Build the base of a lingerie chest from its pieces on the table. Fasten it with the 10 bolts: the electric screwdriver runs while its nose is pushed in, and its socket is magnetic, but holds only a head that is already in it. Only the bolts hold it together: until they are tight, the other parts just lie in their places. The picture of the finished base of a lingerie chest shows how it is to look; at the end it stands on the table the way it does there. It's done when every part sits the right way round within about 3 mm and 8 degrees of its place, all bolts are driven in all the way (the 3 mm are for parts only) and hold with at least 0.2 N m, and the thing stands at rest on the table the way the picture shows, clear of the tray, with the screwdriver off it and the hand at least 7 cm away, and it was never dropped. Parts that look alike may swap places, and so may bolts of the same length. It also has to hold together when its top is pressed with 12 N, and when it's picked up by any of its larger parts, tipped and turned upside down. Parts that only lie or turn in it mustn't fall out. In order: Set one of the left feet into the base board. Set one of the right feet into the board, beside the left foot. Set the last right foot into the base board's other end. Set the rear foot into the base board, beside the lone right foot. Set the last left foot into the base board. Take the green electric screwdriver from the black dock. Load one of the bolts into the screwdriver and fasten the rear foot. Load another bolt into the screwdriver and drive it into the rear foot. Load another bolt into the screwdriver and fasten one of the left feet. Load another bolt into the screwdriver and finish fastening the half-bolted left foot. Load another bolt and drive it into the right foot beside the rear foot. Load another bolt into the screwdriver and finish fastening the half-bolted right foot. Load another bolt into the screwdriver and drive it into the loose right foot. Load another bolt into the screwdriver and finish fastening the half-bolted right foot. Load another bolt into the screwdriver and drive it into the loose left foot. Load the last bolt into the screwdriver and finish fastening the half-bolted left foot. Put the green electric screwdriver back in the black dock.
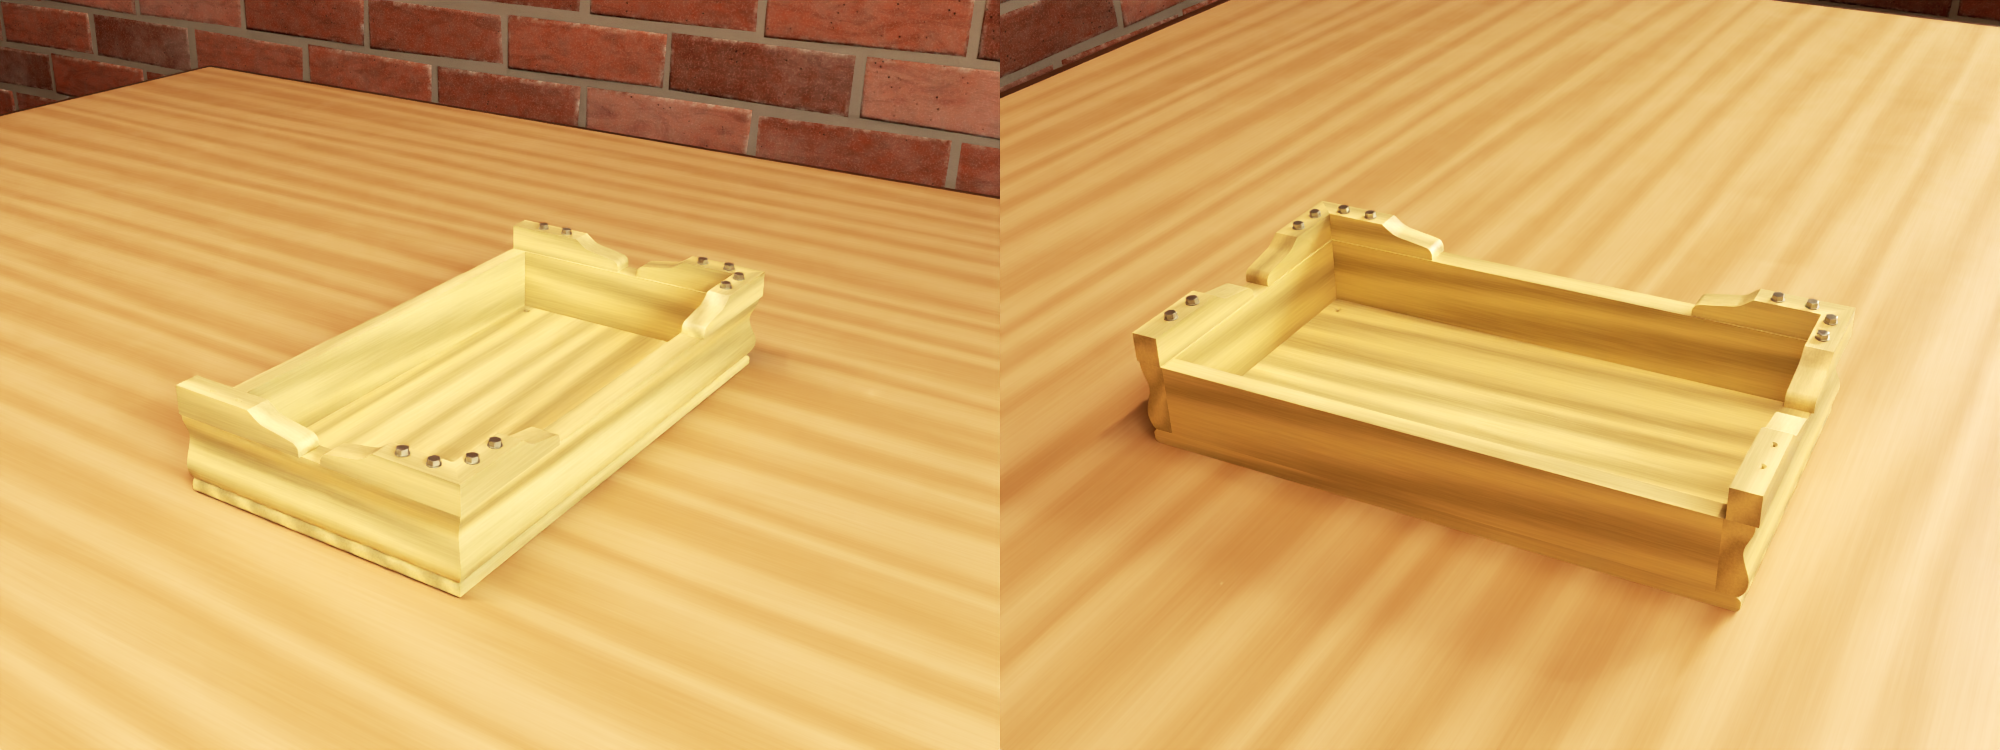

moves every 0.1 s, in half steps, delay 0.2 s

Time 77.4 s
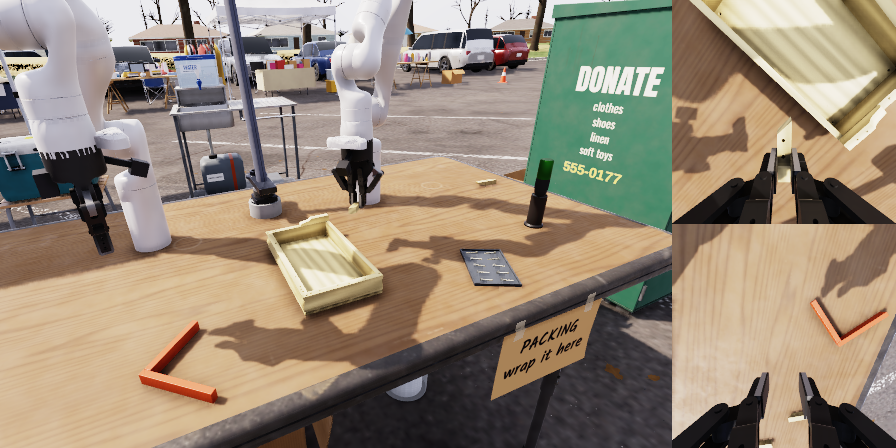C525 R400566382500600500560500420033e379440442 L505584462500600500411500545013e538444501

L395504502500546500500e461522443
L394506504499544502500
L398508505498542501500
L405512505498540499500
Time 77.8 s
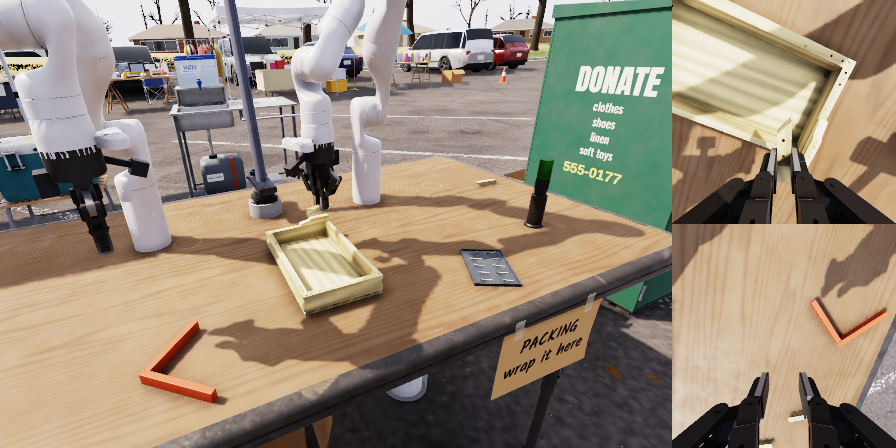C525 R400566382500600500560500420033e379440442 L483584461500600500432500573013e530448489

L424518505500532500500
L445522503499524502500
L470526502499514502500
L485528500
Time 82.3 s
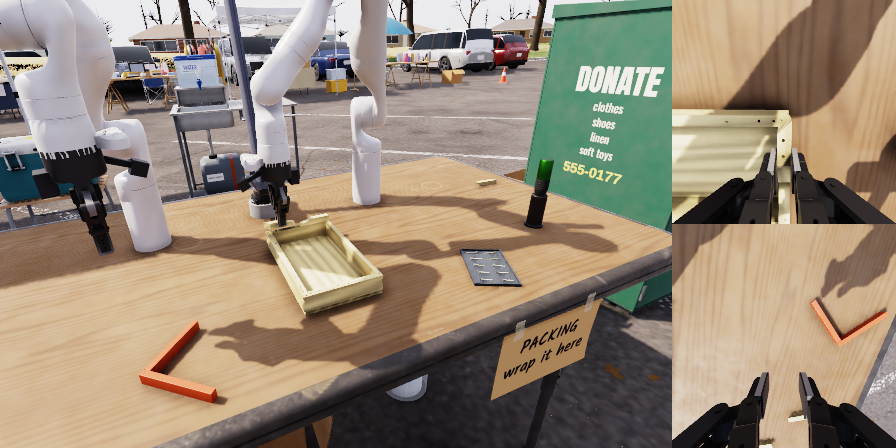C525 R400566382500600500560500420033e379440442 L459595462499600500461500592013e513458473

L500510500
L500508500
L502506501
L502506501e502506492
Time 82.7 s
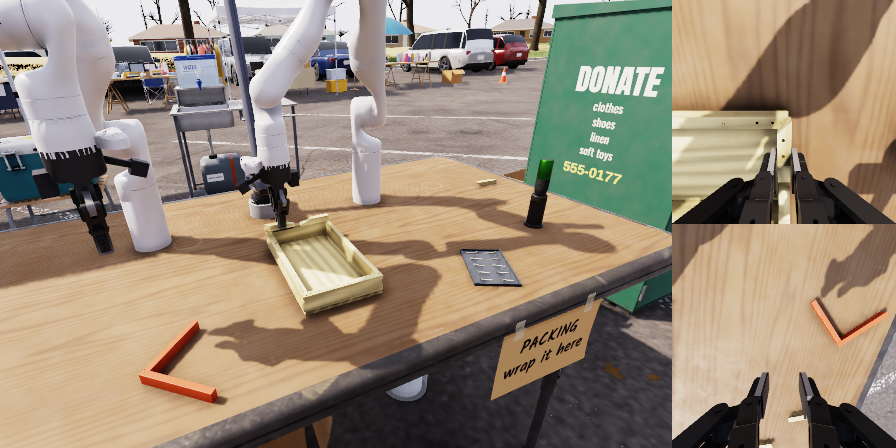C525 R400566382500600500560500420033e379440442 L459596463500600500461500592013e512459472

L501506502
hold
L501506502
hold
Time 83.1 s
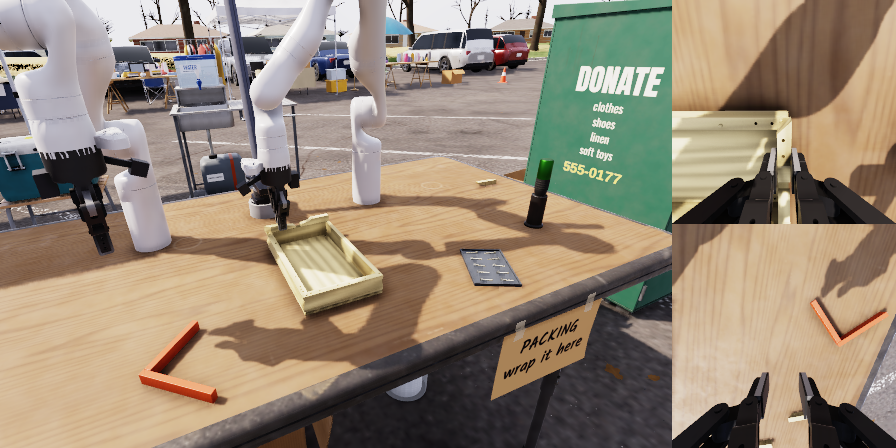C525 R400566382500600500560500420033e379440442 L459597463500600500461500592013e512460471

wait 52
L501506502501500498516
hold
L501506502502500501500
hold
L501498498
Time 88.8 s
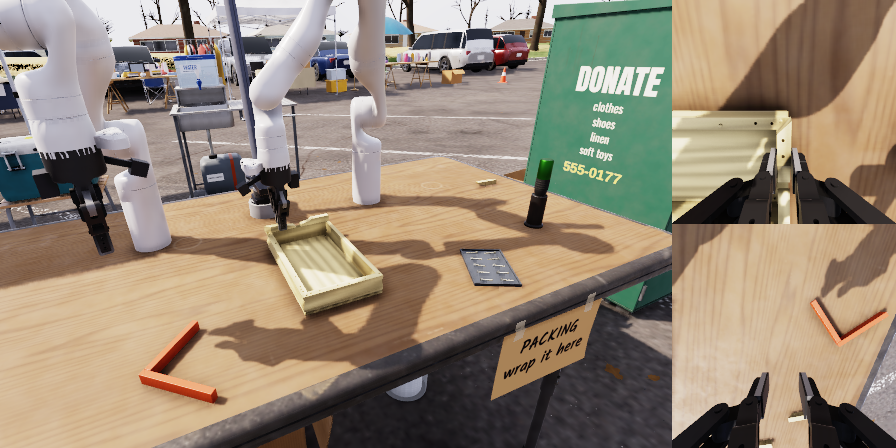C525 R400566382500600500560500420033e379440442 L459597463500600499461501592015e512460471

L500492500
L502484499
L504474499
L515468498
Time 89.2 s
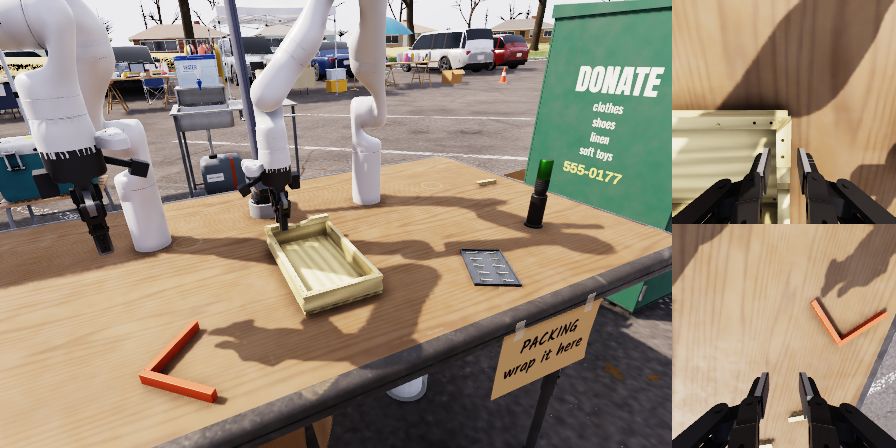C525 R400566382500600500560500420033e379440442 L460598463500600500461500592029e512460471

L535466500499500502500
L556470500499500504500
L580478498499500504500
L596484499498502506500
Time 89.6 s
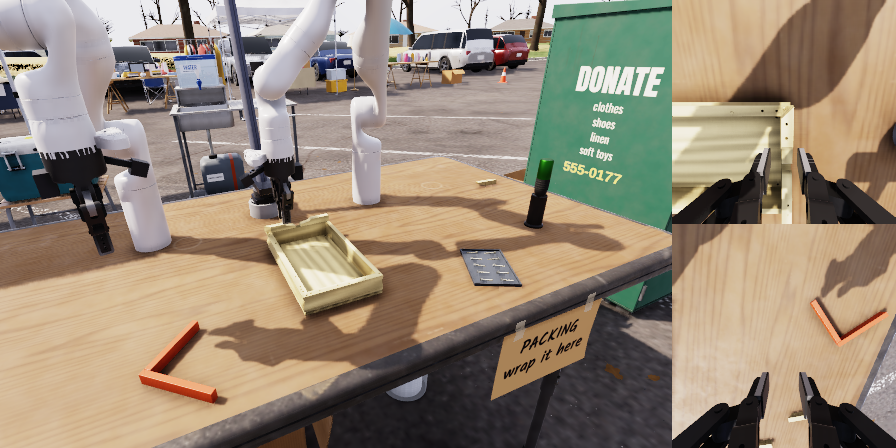C525 R400566382500600500560500420033e379440442 L463591463499600500461500592029e518456476

L608488501498502506500
L608490503498500508500
L605492504500500506500e591490560
L603494505500500506500
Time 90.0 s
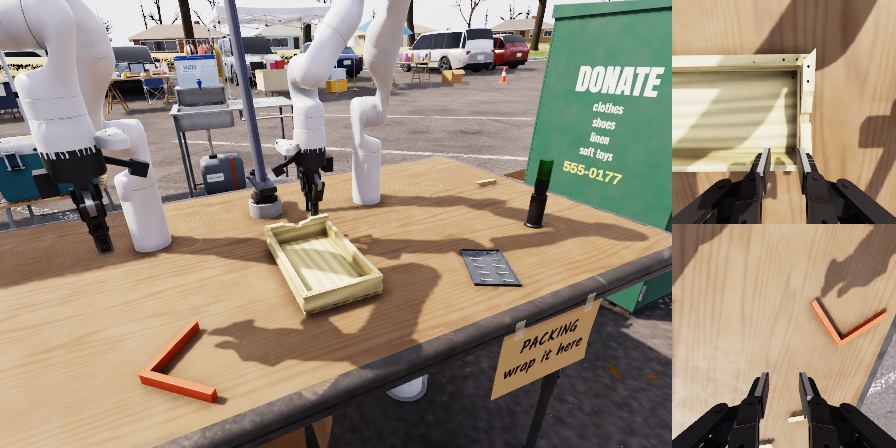C525 R400566382500600500560500420033e379440442 L480587463496600498462500593029e535450487

L599494504498500506500
L598496508498500506504
L599496510498500506500
L599498512500500506500e582516568
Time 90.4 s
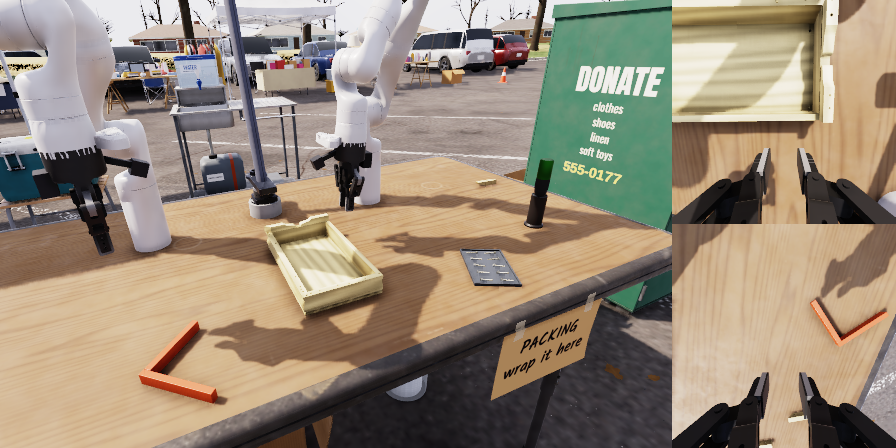C525 R400566382500600500560500420033e379440442 L504585464491600496462500593029e552448501

L600500515500502506500
L603502518498502506500
L604502522498500508500
L605502527498500508500
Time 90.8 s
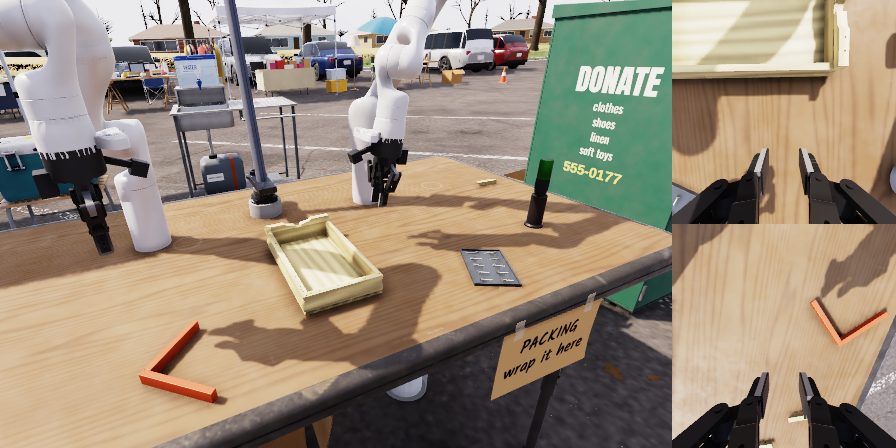C525 R400566382500600500560500420033e379440442 L525584467486599495463500593033e568450517

L606502531498500508500
L604502537498500506500e562546595
L605502541498500506500
L601504546498500508500
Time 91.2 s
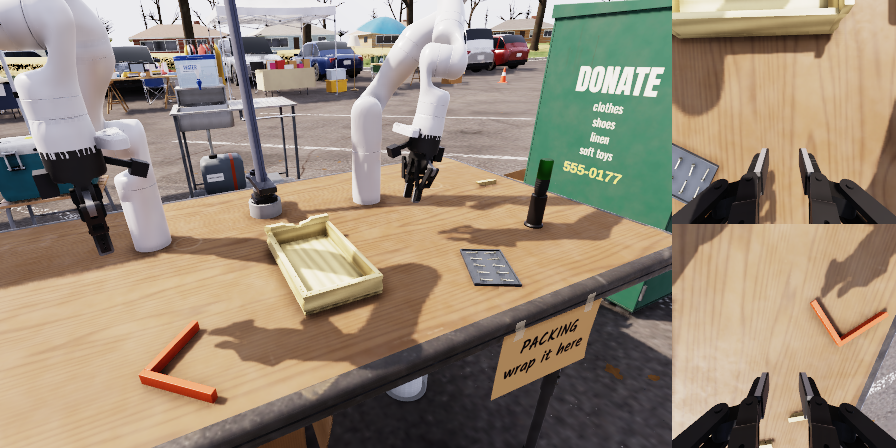C525 R400566382500600500560500420033e379440442 L547584473481598492464500593033e582457536

L598506550500500508500
L594506555500500506500
L591506558498500506500
L588508563498502506500
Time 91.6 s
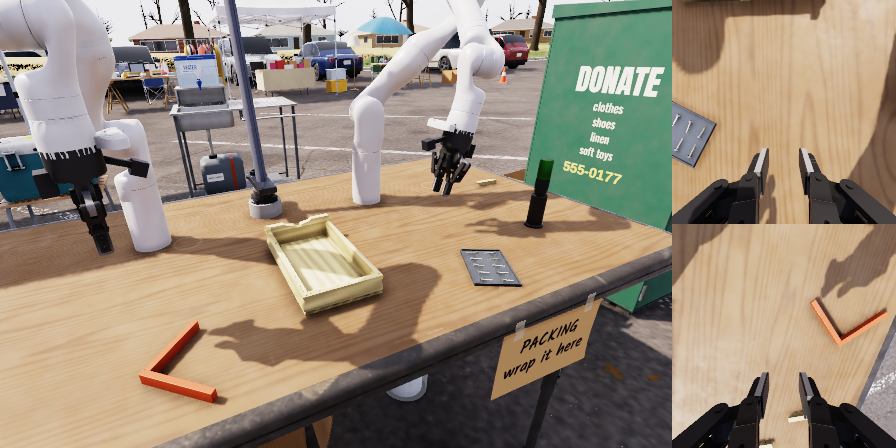C525 R400566382500600500560500420033e379440442 L568585483475596490464500593033e591468558

L586508569500502508500
L583510572500500508500
L579512578500500508500
L576512581498500506500
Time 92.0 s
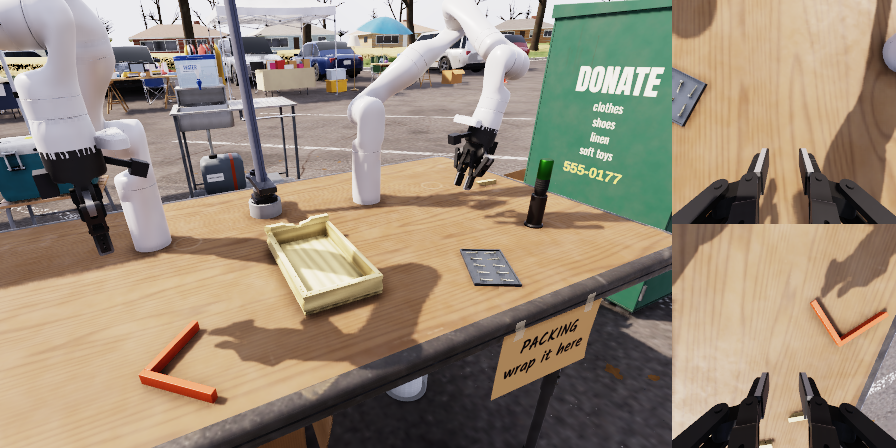C525 R400566382500600500560500420033e379440442 L586586497471595488465501594033e594477575

L574510582498500506500e500546556
L569510583500502506500
L566512586500502508500
L563512590500500508500
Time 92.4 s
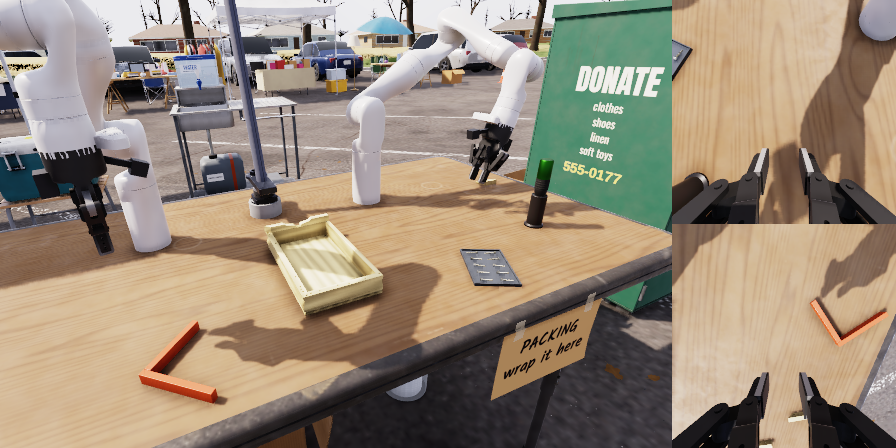C525 R400566382500600500560500420033e379440442 L602587514466593486465501594033e593487589

L561514591500500506500
L561514589498502506500
L558516592498502508500e510548524
L557516596500500508500
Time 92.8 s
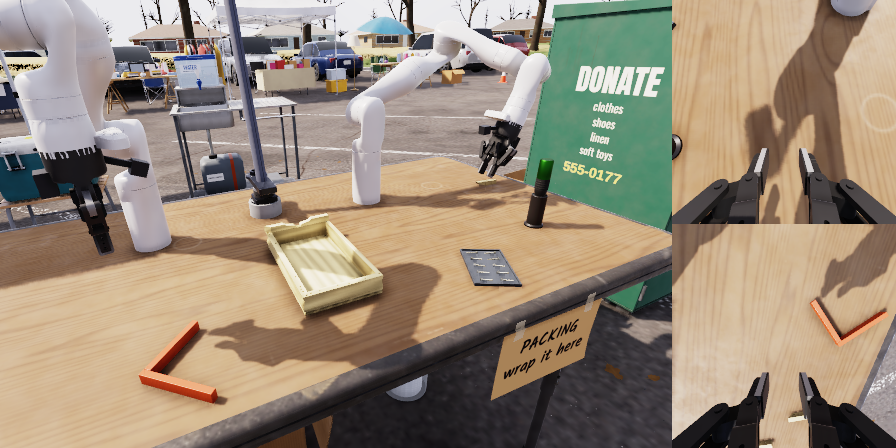C525 R400566382500600500560500420033e379440442 L616589533461591485466501594033e593495597

L554518593500500506500
L551522588500502506500
L544528576
L535530558501500504500
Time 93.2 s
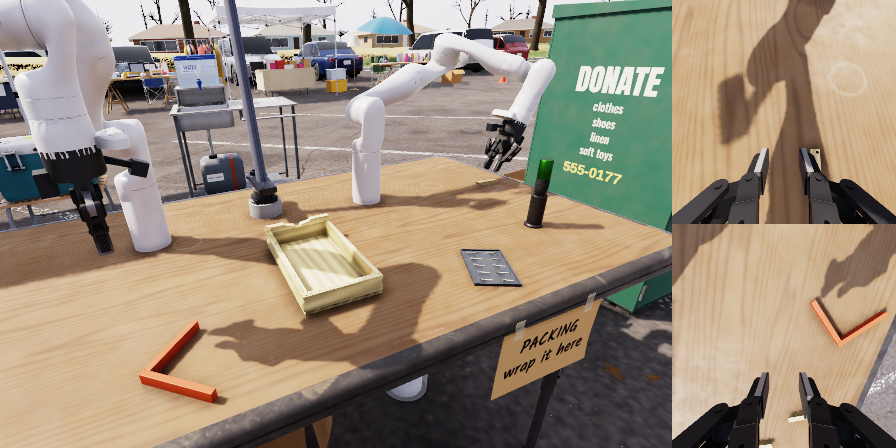C525 R400566382500600500560500420033e379440442 L627592553457588483466502594033e594505602

L524532538
L513534520
L507528506502502501500e509524498
L502520501
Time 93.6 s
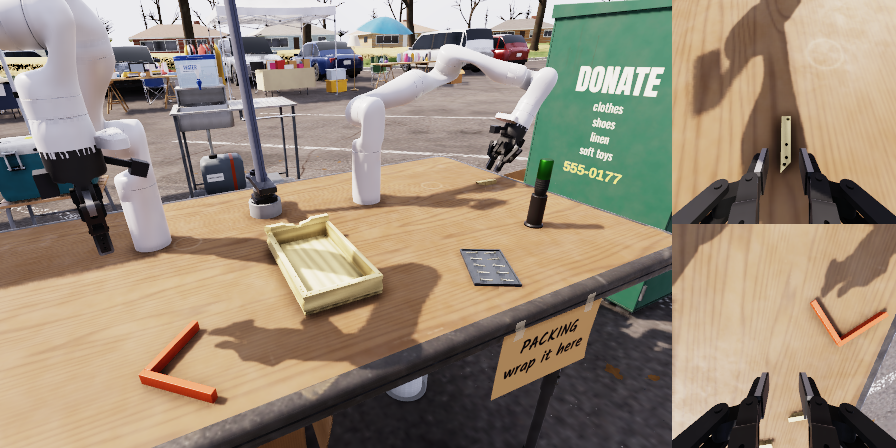C525 R400566382500600500560500420033e379440442 L634598567454587482466502594033e597513602

L502510499
hold
hold
hold
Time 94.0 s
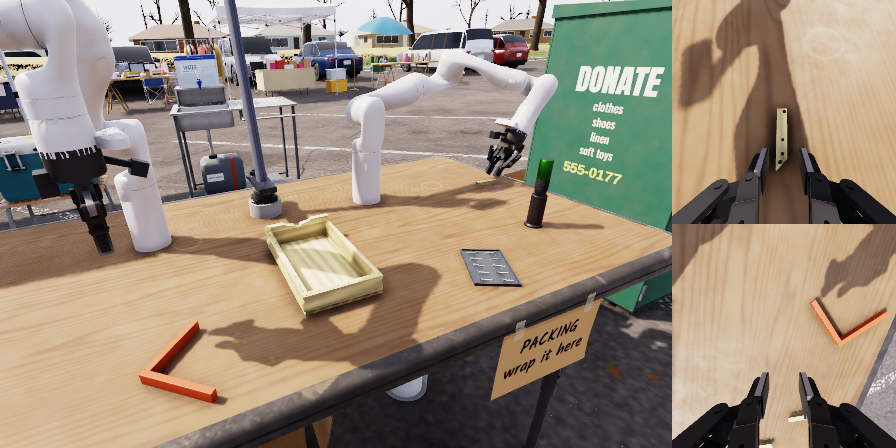C525 R400566382500600500560500420033e379440442 L635602568453587483467501594033e599516602

hold
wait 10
L498504499
L499508498
L499516498
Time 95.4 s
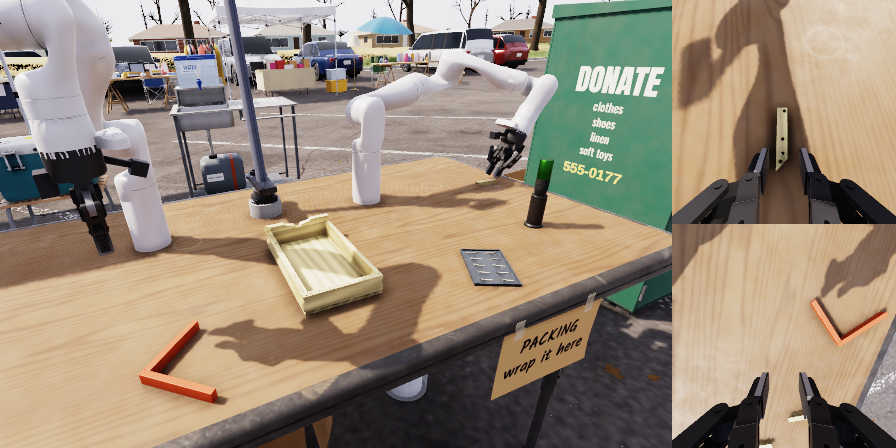C525 R400566382500600500560500420033e379440442 L635603568453587483467501594033e599516601

L499520498
L499520498
L499516498
L501510498
